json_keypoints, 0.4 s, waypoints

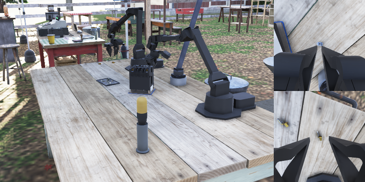R 173 -757 67, 1 -3 -100, -94 -35 0, 42. L 149 -81 82, 4 -11 -99, -75 -66 5, 9. Camera 897 1484 525, -36 -88 -31, -92 39 -2
{"right": {"points": [171.8, -753.3, 186.9, 202.5, -746.2, 67.0, 144.1, -768.0, 66.9]}, "left": {"points": [144.0, -66.7, 200.9, 137.9, -90.2, 82.5, 159.9, -70.8, 81.2]}}

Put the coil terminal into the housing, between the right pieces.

{"right": {"points": [171.8, -753.7, 187.0, 202.5, -746.5, 67.1, 144.2, -768.2, 67.0]}, "left": {"points": [131.4, -81.7, 144.3, 123.6, -95.5, 24.4, 146.1, -76.6, 24.4]}}
